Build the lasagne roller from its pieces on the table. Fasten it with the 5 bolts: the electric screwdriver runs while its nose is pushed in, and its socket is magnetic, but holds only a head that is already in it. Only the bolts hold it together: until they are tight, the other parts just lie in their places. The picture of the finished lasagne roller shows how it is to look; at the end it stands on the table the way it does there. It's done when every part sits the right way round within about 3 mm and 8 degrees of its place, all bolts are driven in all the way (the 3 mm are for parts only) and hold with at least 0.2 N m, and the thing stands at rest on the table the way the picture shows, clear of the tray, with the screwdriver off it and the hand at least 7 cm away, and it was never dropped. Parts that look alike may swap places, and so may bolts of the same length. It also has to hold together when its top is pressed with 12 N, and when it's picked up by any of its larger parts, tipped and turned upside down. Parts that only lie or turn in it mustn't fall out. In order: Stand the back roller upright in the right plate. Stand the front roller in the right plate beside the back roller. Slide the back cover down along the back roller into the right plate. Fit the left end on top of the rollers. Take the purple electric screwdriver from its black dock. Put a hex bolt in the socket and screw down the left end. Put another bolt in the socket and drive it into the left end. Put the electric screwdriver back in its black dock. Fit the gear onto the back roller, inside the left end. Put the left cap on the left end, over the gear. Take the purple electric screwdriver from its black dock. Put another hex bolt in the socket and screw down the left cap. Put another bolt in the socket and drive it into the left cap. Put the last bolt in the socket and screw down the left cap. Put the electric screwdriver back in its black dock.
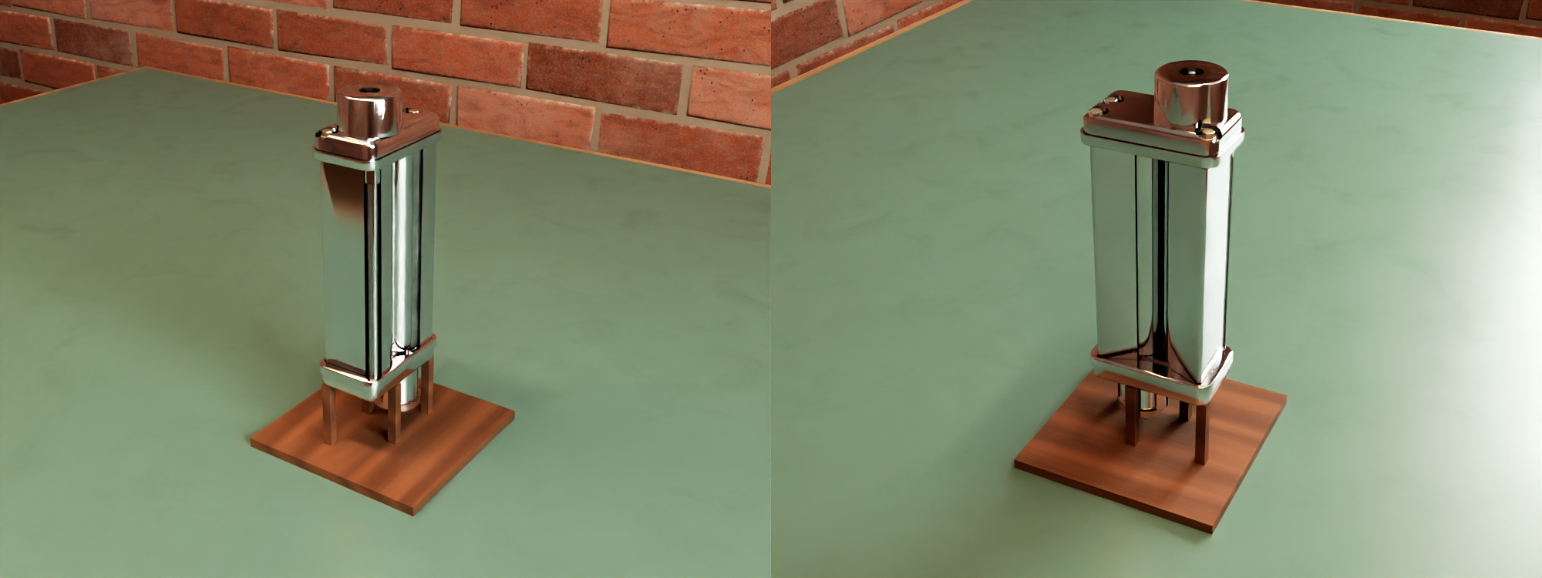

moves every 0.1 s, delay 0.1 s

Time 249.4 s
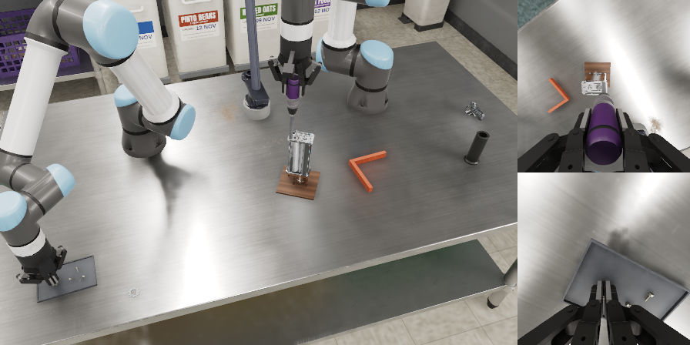C546 R366756402500600500568500574002 L523672490501600499403501525031

hold
L500505500
hold
hold
L500505500
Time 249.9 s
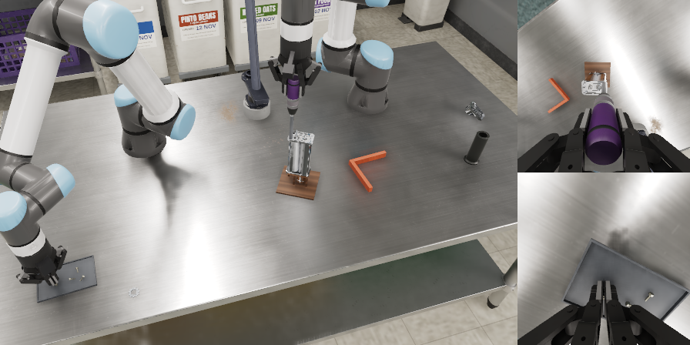C546 R366756402500600500568500574002 L523672490501600499403501525031

hold
hold
L500505500
hold
hold
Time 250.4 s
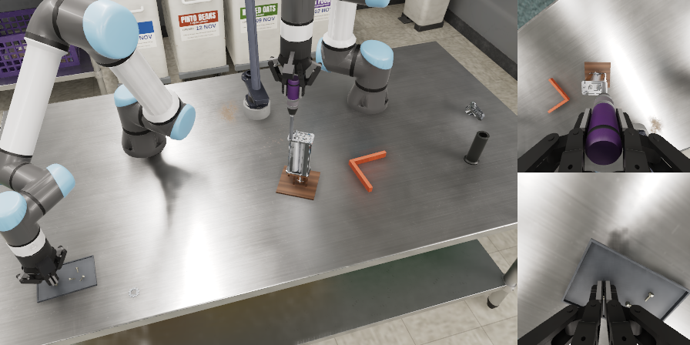C546 R366756402500600500568500574002 L523672490501600499403501525031

hold
hold
hold
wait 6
R500499500
R500496500 L500503500
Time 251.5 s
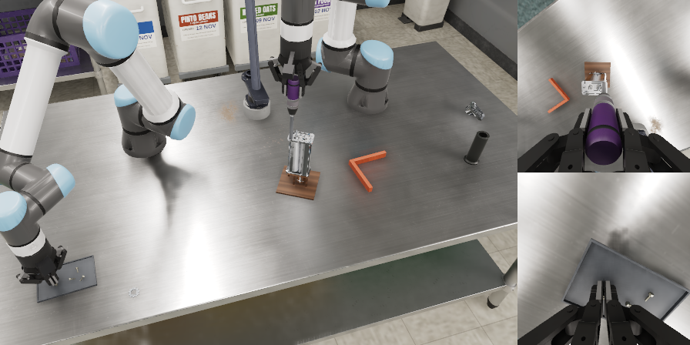C546 R366756402500600500568500574002 L523672490501600499403501525031

R501491501 L500501500
R503487502501499499500 L500498501
R508484505502497498500 L500493501
R516483510504494497500 L501485501
R524483515505491495500 L500476500
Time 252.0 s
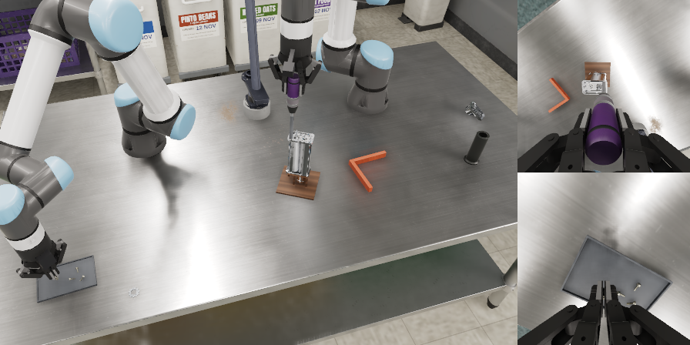C546 R368750404502600502565497576002 L523670490501600499403501525031

R532485521507489493500 L498472499
R538486524509487491500 L492473498
R541487525509486489500 L484477497
R541487526509486488500 L475484496
R542487527508485488500 L465491495
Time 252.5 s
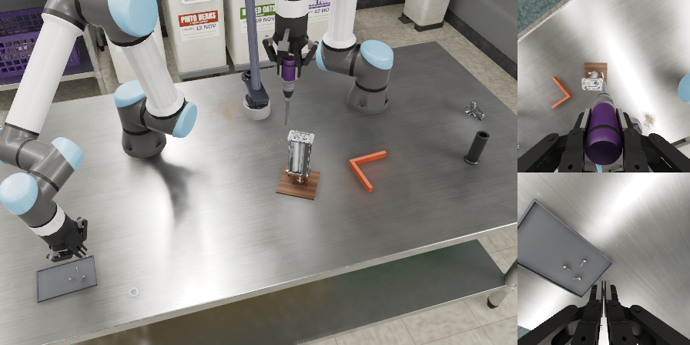C546 R387742416514598517544479587002 L518657489501600499403501525031

R542488527508486488500 L462498495
R543487527508486487500 L464503495
R541487526507486487500 L473505496
R542487526506487486500 L481507498
R542487526506488486500 L490506499
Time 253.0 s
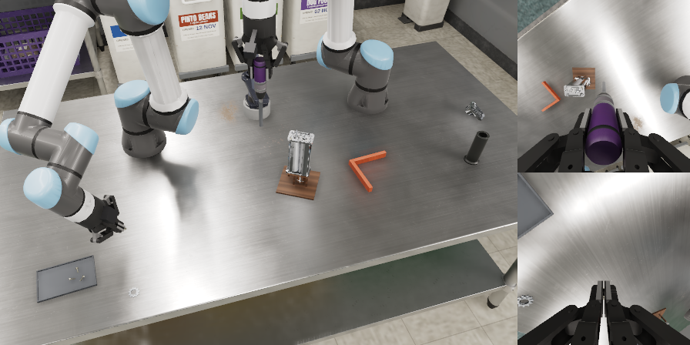C546 R410735431528590534514461591002 L501657487501600499403501525031

R542486526506487485500 L496505499
R541486526506488485500
R541486527505488484500 L500501500
R541486527505489483500
R541486526504489483500
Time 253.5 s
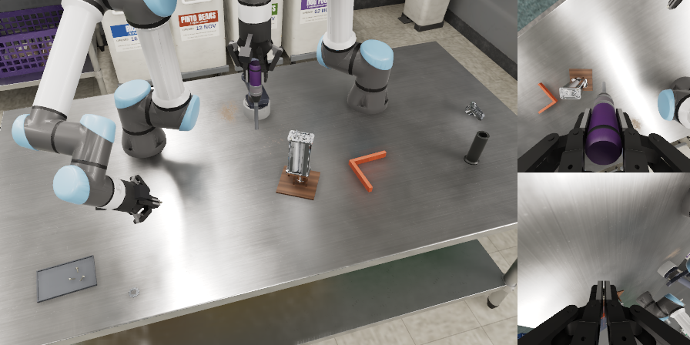C546 R433728445541577550481454587002 L499659487500600499403501525031

R541487526504490483500
R541487526504491483500
R542487526504491482500
R542486526503491482500
R541486526502492482500
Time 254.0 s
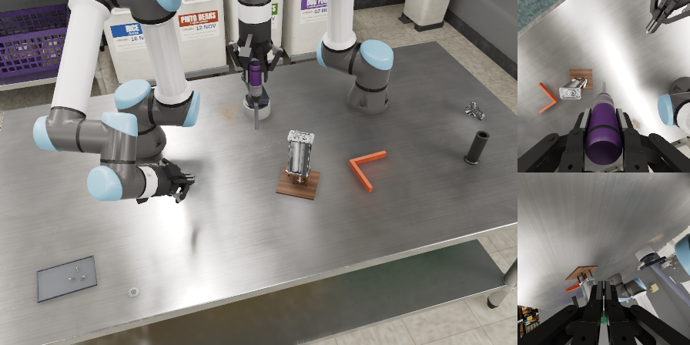C546 R455720459551559563452459578002 L499659486501600499403501525031

R541487526502493481500
R541488526503493481500
R541487525502494481500
R541486525502495481500
R541486526502496480500
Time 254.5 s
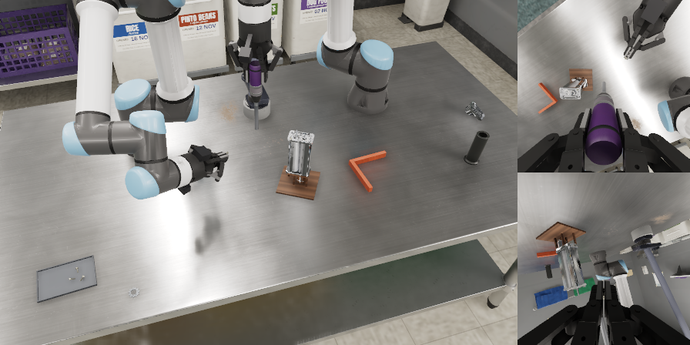C546 R478713474558539572431478568002 L499659487501600499403501525031

R538487524501497481500
R533489520501497484500
R526491515501498487500
R518494510501499491500
R510497505501500494500
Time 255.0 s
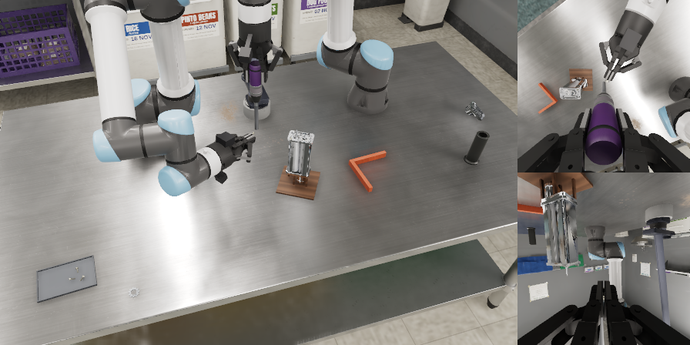C546 R495707485562520576423498563002 L499659487501600499403501525031

R504499502
hold
hold
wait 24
L500500501
L501501502
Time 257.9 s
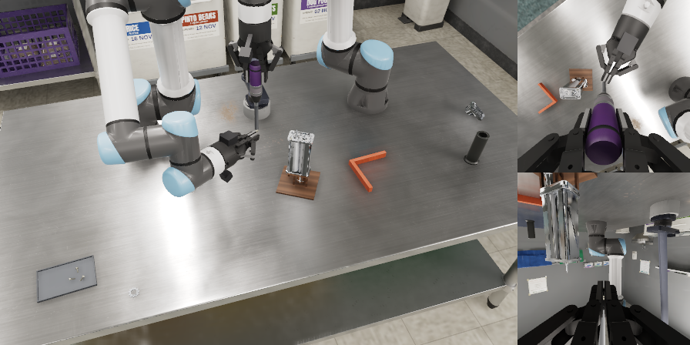C546 R497707485562518576423500563002 L499659487500600499403501525031

L501502503
L500503503
L500503503
L500503502
L500503501
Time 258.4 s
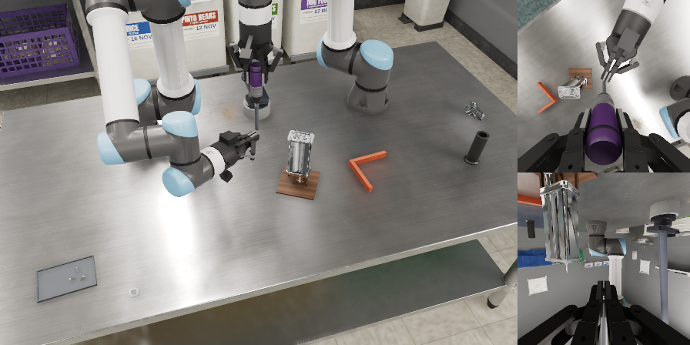C546 R497707485563517576423500563002 L499661488501600499403501525031

L500504500
hold
L500499500
hold
hold
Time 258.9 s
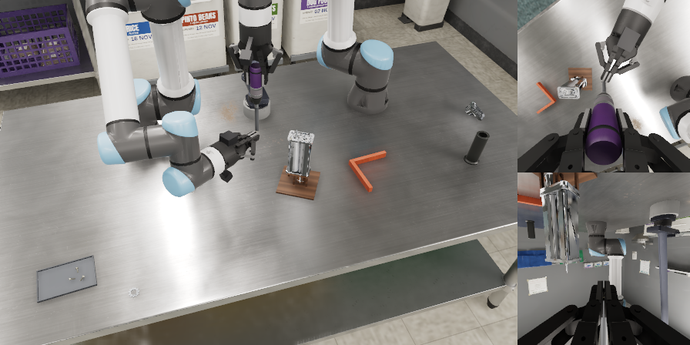C546 R497707486562518576423500563002 L499662488500600499403501525031

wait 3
L500500500500496500500
L500500500500484500500
L500500501500473500500
L500501501500468500500
L500501500500468500500
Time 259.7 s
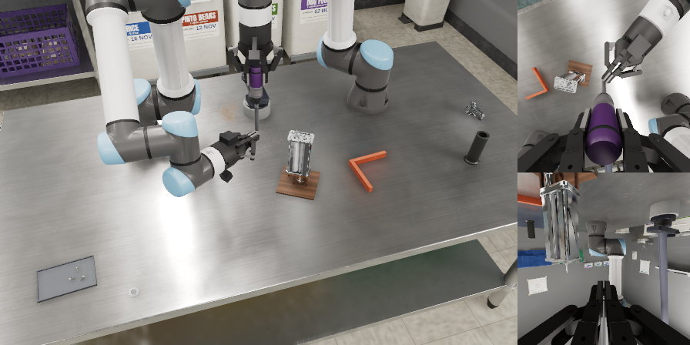C546 R497707486562518576423500563002 L499662488501600499400501497031

L500501500501468500500
L500500500501468500500
L500500500500468500500
L500500500500468500500
L500500500500468500500
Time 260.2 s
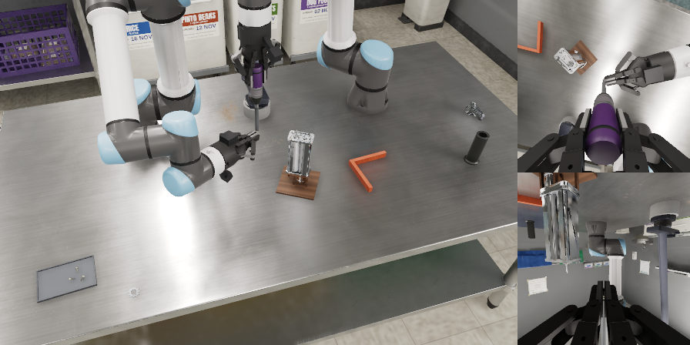C546 R497707486562518576423500563002 L499662488501600499420500440031

L500500500500468500500
L500499500500468500500
L500499500501472500500
L500499500501484500500
hold
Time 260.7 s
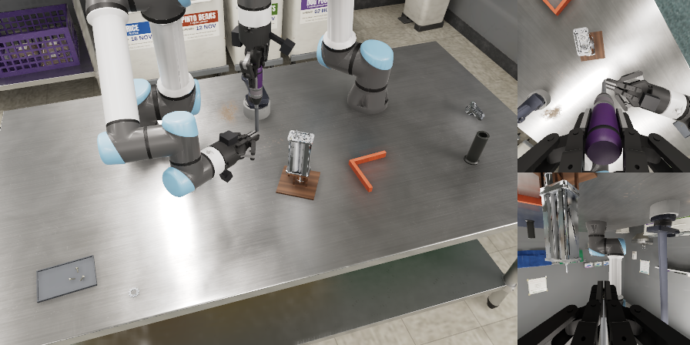C546 R497707486562517576423500563002 L499662488501600500464500407031

L500499500500500500500
hold
hold
R500500500500500500514
R500500500500500500506
hold
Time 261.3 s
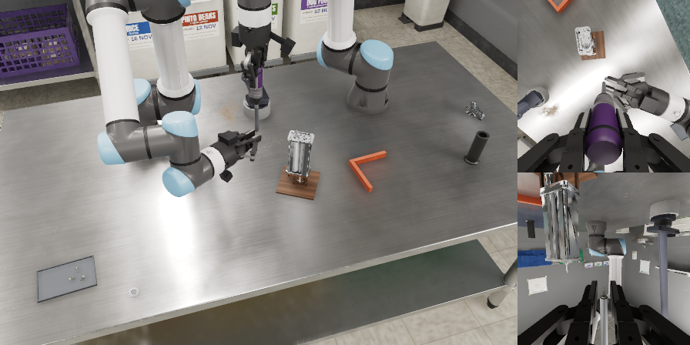C546 R497707485562517576423500563020 L499662488501600500465500406031

hold
hold
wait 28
R498500497 L500496500
R495499494 L500493500
R491498489 L501489500500501500500
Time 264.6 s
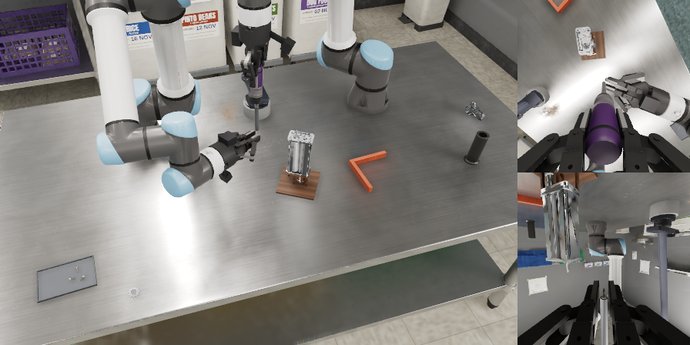C546 R497706485563518576423500563012 L499661488501600500465500406031

R487498485499500500524 L503486500501503500500
R483500479497500501500 L507486500501508500500
R479503474494499502500 L511489499500514500500
R475509471490498503500 L517494499500520500500
R473513469487498504500 L522498499500524500500
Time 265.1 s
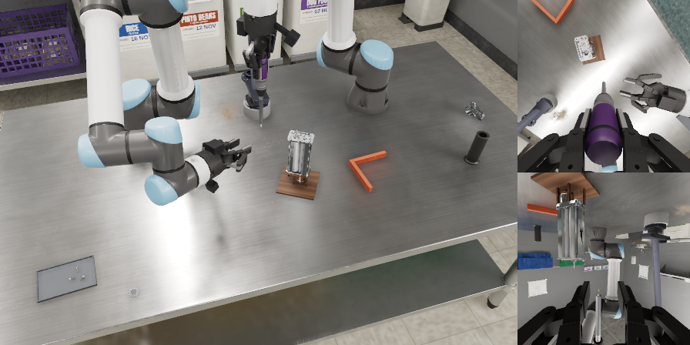C546 R487707474562524575422503563036 L503655488501600500450500413031

R471517467484497506500 L525501499500527500500
R470520465481497506500 L525502499500529500500
R469521465481496506500 L526502498500529499500
R468520465481496507500 L526502498500529499500
R469520464481496508500 L525502499500529500500
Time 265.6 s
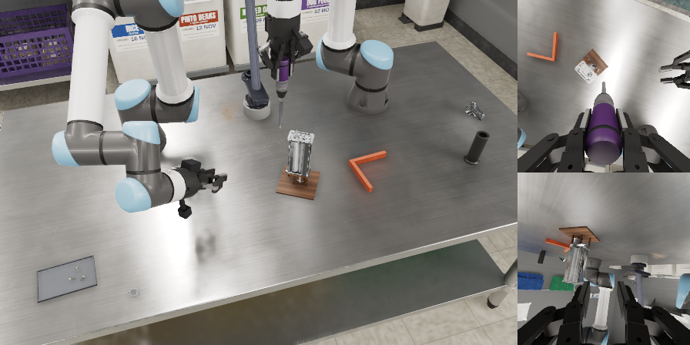C546 R471717455554552566418514556036 L517656487501600500413501450031

R469520463481495508500 L525501499500529500500
R469521463482494508500 L526501499500529500500
R469521464482494508500 L525502499500529499500
R468521463481494508500 L523504499499526499500
R468521463481494509500 L519506499500522500500
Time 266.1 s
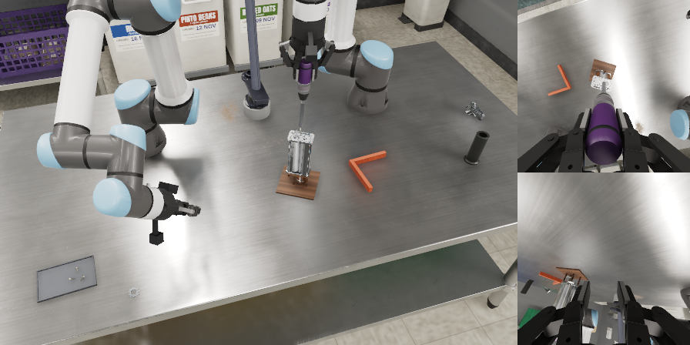C546 R453728435540577549411519542036 L530658486501600500400501503031

R468521463482493509500 L514509499500516500500
R469520463483493509500 L509512500500510499500
R469520464483493510500 L504513500
R468520463482493511500 L501513500500501500500
R468520463483492511500 L500509500
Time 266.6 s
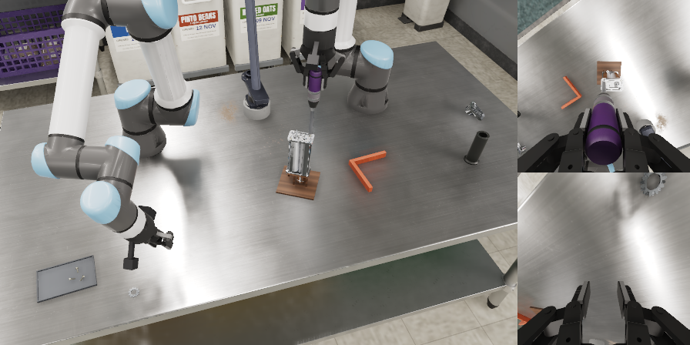C546 R436739415521594526404515525036 L536664486501600500403501524031

R469519463484492511500 L500505500
R473517467486493510500
R478514473488494509500
R484510481491496506500
R490506488493497504500
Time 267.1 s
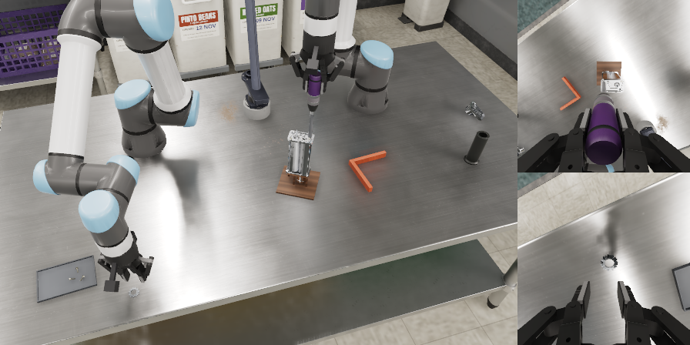C546 R421748398503600505401502510036 L536667486501600500403501525031

R496503494
hold
hold
hold
hold
hold
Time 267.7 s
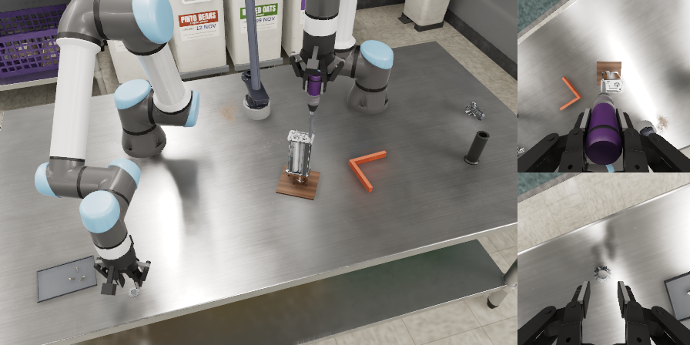C546 R419749396500600500400500509036 L536667486501600500403501524031

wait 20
L500501499
L500503499
L500504499
L499504500
L499505500
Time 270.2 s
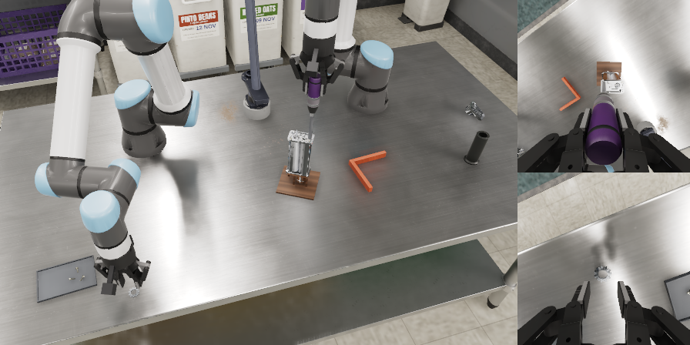C546 R419749396500600500400500509036 L536668486501600500403501524031

L500505500
L500505500
L500504500
L500499500
hold
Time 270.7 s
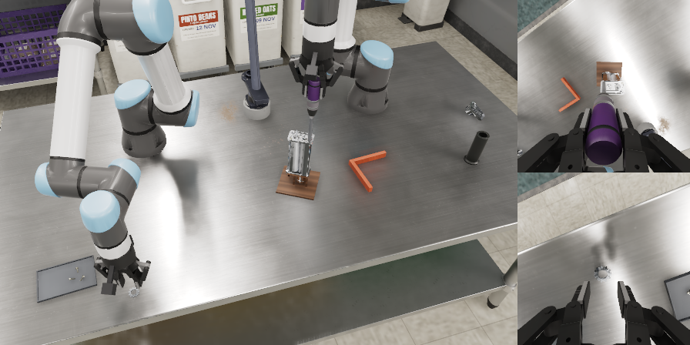C546 R419749396500600500400500509036 L536670486501600500403501524031

hold
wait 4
L500501500
L500503500
L500504500
L500504500
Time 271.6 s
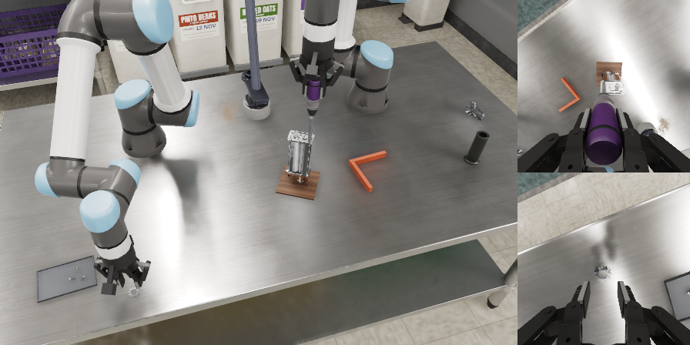C546 R419749396500600500400500509036 L536670486501600500403501524031

L500504500
hold
L500504500
hold
L500504500
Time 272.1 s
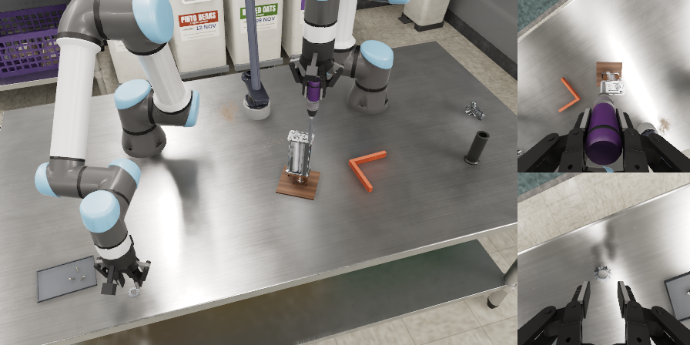C546 R419749396500600500400500509036 L536671486501600500403501524031

L500505500
hold
hold
hold
hold
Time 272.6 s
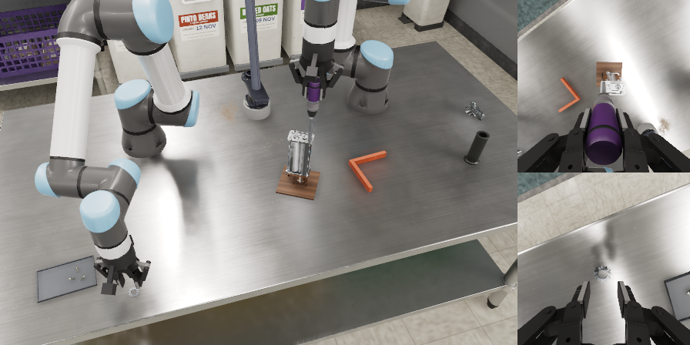C546 R419749396500600500400500509036 L536671486501600500403501524031

L500505500
hold
hold
hold
hold
